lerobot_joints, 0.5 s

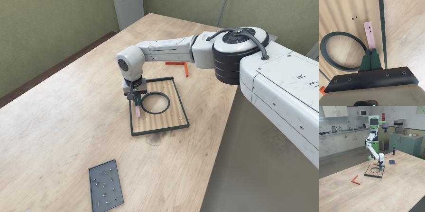R joints 22 83 -111 52 -82 69 -135, 937 75 38, 0 0 -100, 26 97 0, 6. Torso joints 394. Base. Head -25 52. Camera 510 163 548, 56 -26 -79, -42 -91 0
{"j1.pos": 21.7, "j2.pos": 82.8, "j3.pos": -111.2, "j4.pos": 51.7, "j5.pos": -82.3, "j6.pos": 68.8, "j7.pos": -135.2, "grip.pos": 7, "t1.pos": 393.7, "forward.pos": 0.0, "left.pos": 0.0, "turn_left.pos": 0.0, "pan.pos": -25.1, "tilt.pos": 52.0}

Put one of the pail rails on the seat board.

{"j1.pos": 21.7, "j2.pos": 82.6, "j3.pos": -111.3, "j4.pos": 51.5, "j5.pos": -82.5, "j6.pos": 68.6, "j7.pos": -135.3, "grip.pos": 6, "t1.pos": 393.6, "forward.pos": 0.0, "left.pos": 0.0, "turn_left.pos": 0.0, "pan.pos": -25.0, "tilt.pos": 52.0}
